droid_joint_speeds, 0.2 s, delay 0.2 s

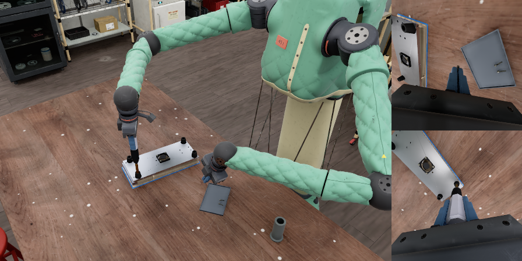R joints 73 34 -76 90 -105 94 88, 852 -133 220, 0 0 -100, 55 83 0, 29. L joints 54 46 -77 114 -113 63 -121, 659 78 75, 8 -41 -91, 12 91 -40, 2. Torso joints 753. Base. Camera 1261 791 1061, -48 -62 -62, -79 61 0

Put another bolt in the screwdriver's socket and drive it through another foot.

[0.00, 0.00, 0.00, 0.00, 0.00, 0.00, 0.00, 0.83, -0.39, 0.02, 0.40, -0.03, 0.39, -0.60, 1.02, 1.00, 0.000, 0.000, 0.000, 0.00]
